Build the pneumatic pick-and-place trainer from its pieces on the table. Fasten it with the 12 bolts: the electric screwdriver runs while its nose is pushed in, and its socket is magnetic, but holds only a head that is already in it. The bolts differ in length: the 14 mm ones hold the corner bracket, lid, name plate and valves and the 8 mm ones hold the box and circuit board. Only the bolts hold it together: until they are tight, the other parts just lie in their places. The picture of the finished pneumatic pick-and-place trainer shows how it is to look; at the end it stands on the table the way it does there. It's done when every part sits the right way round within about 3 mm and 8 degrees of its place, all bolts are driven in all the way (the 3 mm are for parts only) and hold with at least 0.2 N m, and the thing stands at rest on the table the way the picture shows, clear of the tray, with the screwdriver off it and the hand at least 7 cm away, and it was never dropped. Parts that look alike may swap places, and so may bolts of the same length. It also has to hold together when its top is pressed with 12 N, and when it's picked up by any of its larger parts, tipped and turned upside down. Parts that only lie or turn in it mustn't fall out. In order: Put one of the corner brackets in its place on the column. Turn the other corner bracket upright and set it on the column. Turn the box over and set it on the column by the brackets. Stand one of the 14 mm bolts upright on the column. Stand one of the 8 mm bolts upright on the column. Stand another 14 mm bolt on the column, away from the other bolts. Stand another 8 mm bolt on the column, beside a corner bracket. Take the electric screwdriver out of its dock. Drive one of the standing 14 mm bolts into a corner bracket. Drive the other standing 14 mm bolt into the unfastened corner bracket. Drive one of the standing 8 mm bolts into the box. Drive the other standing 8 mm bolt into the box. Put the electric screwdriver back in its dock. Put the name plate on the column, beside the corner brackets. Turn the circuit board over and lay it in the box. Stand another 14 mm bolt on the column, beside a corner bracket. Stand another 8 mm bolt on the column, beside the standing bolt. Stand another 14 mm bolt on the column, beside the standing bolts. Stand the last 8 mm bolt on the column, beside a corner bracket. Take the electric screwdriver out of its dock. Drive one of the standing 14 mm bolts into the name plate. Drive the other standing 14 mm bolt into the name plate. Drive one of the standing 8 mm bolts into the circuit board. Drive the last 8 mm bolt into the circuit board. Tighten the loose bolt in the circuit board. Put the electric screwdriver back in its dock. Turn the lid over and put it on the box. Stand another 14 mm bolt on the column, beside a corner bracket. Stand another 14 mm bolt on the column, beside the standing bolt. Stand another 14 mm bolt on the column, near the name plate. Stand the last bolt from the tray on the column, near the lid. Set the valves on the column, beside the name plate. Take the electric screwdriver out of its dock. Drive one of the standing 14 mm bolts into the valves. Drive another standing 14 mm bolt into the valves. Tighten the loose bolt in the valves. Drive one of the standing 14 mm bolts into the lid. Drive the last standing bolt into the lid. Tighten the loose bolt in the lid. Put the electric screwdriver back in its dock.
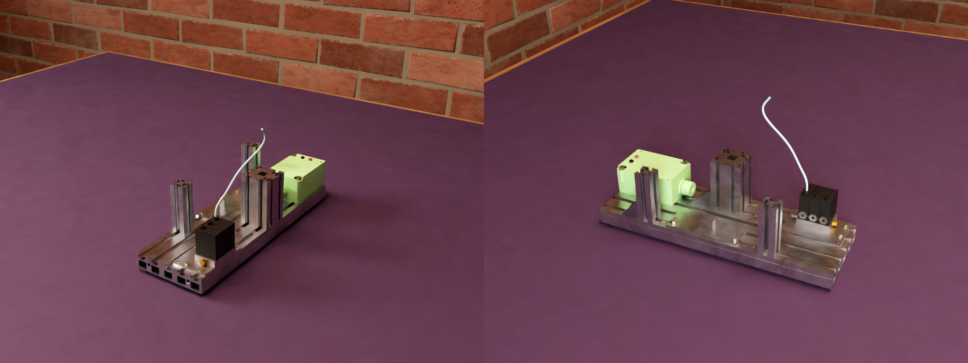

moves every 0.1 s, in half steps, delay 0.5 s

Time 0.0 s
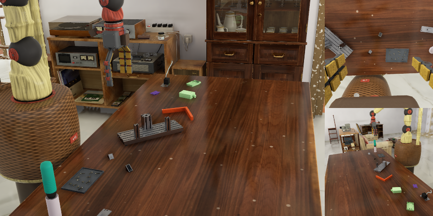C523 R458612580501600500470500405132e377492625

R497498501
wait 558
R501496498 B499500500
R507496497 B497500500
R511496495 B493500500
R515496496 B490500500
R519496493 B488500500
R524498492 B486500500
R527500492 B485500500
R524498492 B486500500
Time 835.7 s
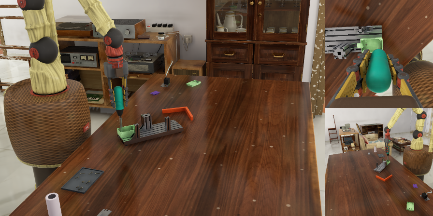C523 R448658641500600500409500459036e385511673

hold
hold
hold
hold
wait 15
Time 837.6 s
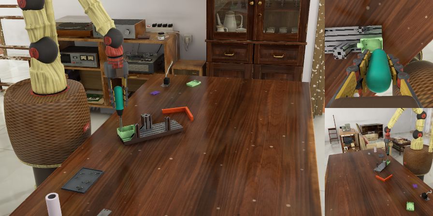C523 R448658641500600500409500459036e385511673

hold
hold
hold
hold
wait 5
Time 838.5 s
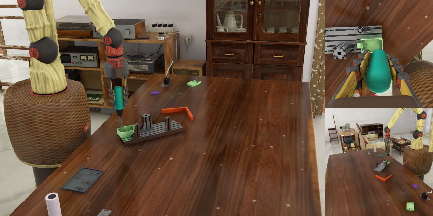C523 R448658641500600500409500459036e385511673

hold
hold
hold
hold
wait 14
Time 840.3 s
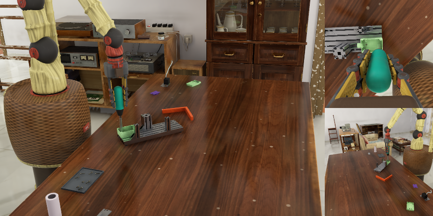C523 R448658641500600500409500459036e385511673

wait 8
R498496499
R500500500
R500502500
R498500499
R498498499
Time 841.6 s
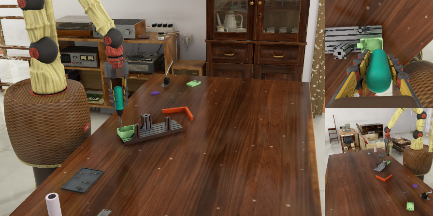C523 R448658641500600500409500459036e385511673

R498498499
R500500500
R500500500
R497496501
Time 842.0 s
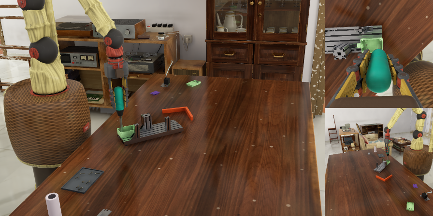C523 R448659641500600500409500459036e386512672

R497496501
hold
hold
hold
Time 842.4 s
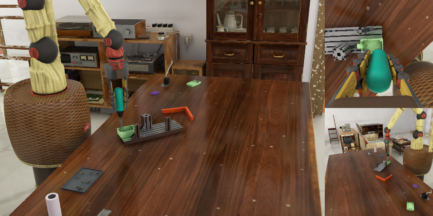C523 R448660640499600500409499459036e386512672

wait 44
R499496502
R501496503
hold
hold
hold
R499496502
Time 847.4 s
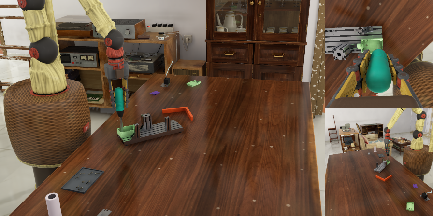C523 R448660641500600500409500459036e386512672

hold
R496498502
hold
R496496499
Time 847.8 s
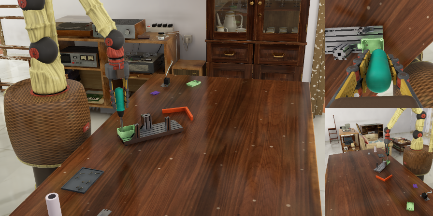C523 R449660641499600500409499459036e386512672

R497496498
hold
R498498499
hold
